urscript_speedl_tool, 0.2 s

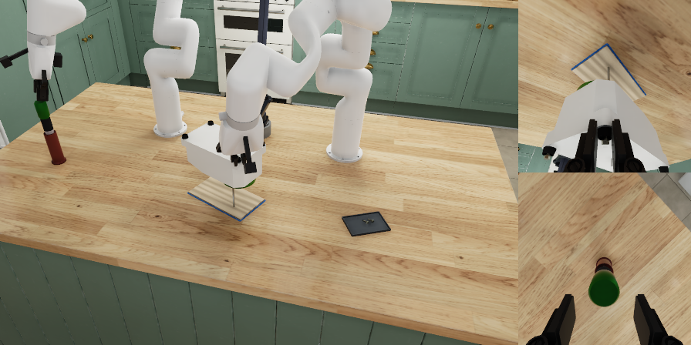R -676 556 1229, -24 96 -14, -51 0 86, 58. L -51 589 906, -9 92 38, -97 1 -26, 14. Camera 815, 0 58 82, 100 0 0

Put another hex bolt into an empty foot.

speedl(in_tool([0.000, 0.000, 0.000, 0.00, 0.00, 0.00]), a=5) # right
rq_move(88) # right
speedl(in_tool([0.000, 0.000, 0.000, 0.00, 0.00, 0.00]), a=5) # left
rq_move(189) # left
